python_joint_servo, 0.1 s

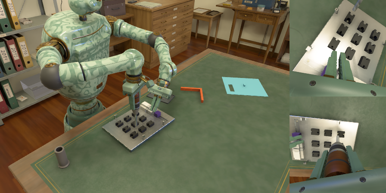R joints 113 45 -94 97 -119 112 15, 538 -230 202, 1 0 -100, 0 -100 0, 38. L joints 94 9 -96 67 -83 62 -58, 562 -91 85, -8 -61 -79, -99 0 10, 6. Torso joints 235. Base. Camera 930 -903 775, -38 73 -57, 89 45 -1
right.servo_j([1.970, 0.779, -1.639, 1.694, -2.084, 1.963, 0.270])
right.gripper.move(0.038)
left.servo_j([1.636, 0.159, -1.670, 1.168, -1.451, 1.081, -1.020])
left.gripper.move(0.006)
torso.move(0.235)
base.move(0.000, 0.000, 0.000)

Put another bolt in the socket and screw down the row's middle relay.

right.servo_j([1.970, 0.779, -1.638, 1.693, -2.083, 1.964, 0.270])
right.gripper.move(0.028)
left.servo_j([1.710, 0.248, -1.747, 1.313, -1.507, 1.099, -0.664])
left.gripper.move(0.008)
